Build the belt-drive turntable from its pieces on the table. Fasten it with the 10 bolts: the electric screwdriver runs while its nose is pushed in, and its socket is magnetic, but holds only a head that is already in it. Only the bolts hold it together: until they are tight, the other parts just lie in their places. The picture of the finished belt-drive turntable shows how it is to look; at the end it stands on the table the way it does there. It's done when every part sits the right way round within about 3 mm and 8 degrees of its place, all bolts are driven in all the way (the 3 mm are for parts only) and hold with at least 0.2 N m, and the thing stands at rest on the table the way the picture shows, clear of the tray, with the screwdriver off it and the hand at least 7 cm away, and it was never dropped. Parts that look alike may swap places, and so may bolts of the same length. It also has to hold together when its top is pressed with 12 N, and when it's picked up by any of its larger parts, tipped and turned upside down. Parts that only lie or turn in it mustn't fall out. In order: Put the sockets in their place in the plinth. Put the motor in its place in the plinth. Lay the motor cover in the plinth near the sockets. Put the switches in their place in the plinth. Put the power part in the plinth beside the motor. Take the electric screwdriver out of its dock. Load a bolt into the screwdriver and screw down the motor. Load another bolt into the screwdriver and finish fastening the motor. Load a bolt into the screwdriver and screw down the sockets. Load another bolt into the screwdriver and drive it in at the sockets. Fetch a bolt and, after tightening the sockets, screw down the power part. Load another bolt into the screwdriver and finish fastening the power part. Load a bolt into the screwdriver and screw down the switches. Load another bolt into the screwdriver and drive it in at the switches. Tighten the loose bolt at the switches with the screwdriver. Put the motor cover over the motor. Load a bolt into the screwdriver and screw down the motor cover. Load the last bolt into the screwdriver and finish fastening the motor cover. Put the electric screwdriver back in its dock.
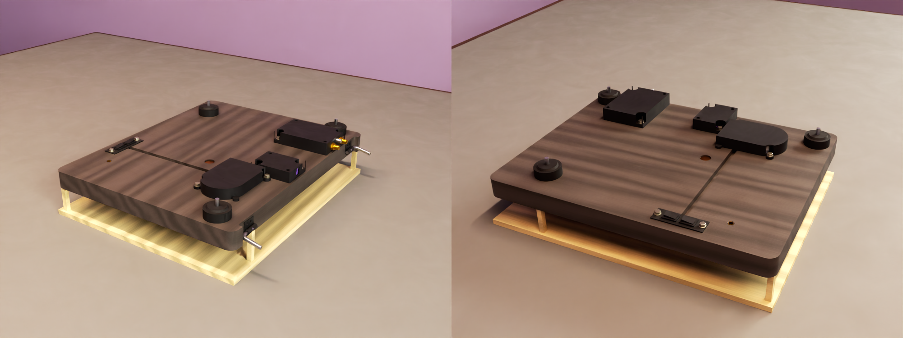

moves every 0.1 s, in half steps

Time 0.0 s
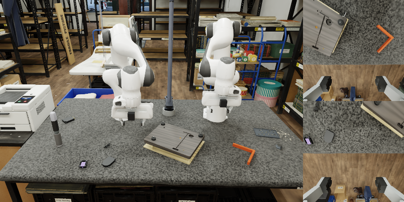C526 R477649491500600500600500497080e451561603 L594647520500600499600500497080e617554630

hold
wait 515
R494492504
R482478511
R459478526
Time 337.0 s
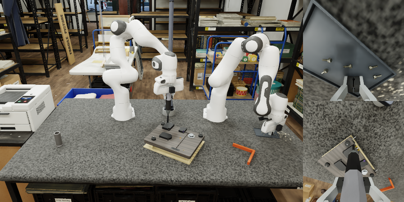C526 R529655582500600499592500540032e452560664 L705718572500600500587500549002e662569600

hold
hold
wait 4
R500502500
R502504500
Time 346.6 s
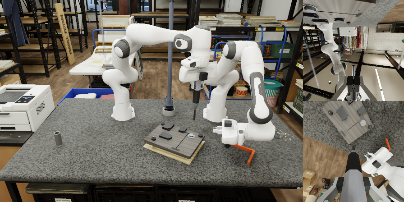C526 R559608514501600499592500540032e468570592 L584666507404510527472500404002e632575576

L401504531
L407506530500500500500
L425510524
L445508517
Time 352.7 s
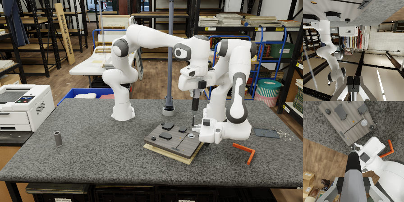C526 R558619514501600499592500540032e467569593 L558668514404509528472500404002e624573577

hold
L498494500500500500504
R500502500 L498496500500500500500
R500496500
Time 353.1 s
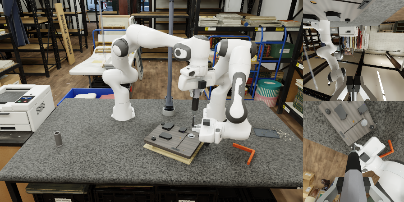C526 R558619514500600498592500540032e467569593 L557668514405509529471500404003e624573577

R500496500
R500500500
hold
hold
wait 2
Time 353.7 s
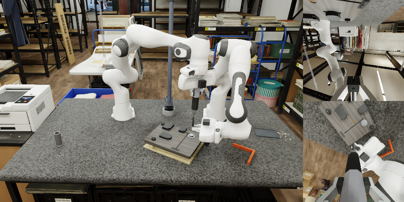C526 R558618514501600499592500540032e467569593 L557668514405509529471500404002e624573577

hold
hold
hold
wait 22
L500498500500500500515
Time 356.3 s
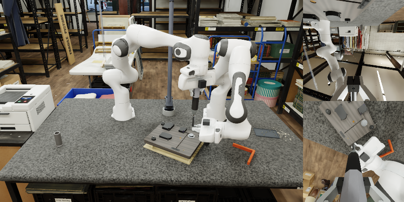C526 R558618514501600499592500540032e467569593 L557668514405509529471500404002e624573577

L500498500500500500512
hold
hold
hold
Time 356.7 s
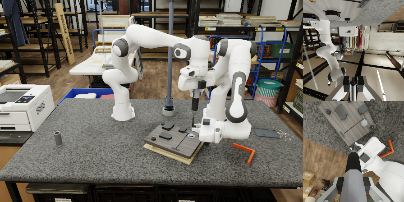C526 R558619514501600499592500540032e467569593 L557668514405509529471500404014e624573577

hold
R500494500
R500482502
R496468508 L504500498
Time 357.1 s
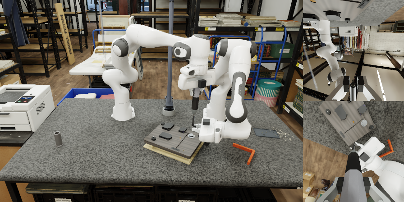C526 R558617514501600499592500540032e467569593 L557668514405509529471500404014e624573577

R484466533 L520498495
R465478562 L542498496500498498500
R454494580 L569496511498496494500
R448506585 L585496528495494488500
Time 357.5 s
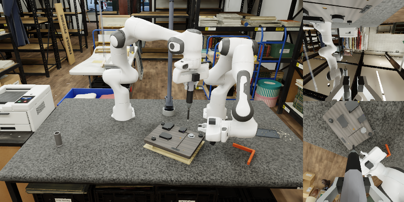C526 R551614527501600498592499540032e462561606 L568667516404512526473500404014e626572579

R446512585 L592498540495488480500
R446514585 L590502546495486474500
R446518589 L588502548495484470500
R448526591 L590504548494484468500
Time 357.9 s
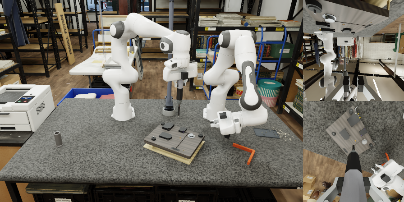C526 R539618545502600499592499540032e459555632 L587667525406530515484500401014e629562594

R452534584e495506614 L592502550494482468500
R457544574 L597502551496482468500
R463560562 L597502551498484468500
R470576547 L598504547500484466500
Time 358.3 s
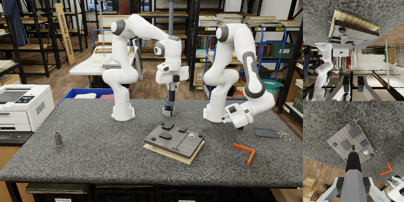C526 R531630560501600498592500540032e457557652 L607668536414550502498500400014e629556613

R483582531 L596504544500484466500
R495574516 L594502542500484468500
R502558506 L594502540502482468500
R502540502 L596504536504482466500
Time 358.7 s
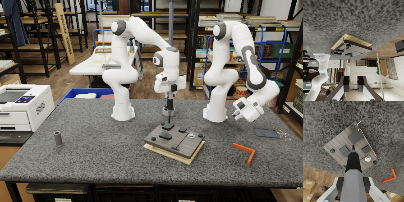C526 R530645563501600499592500540032e457557653 L627668544428568492511500401014e627554629

R502518500 L599502529504484466500
L601502523504484468500
L603502521506482468500
L605504523508482468500
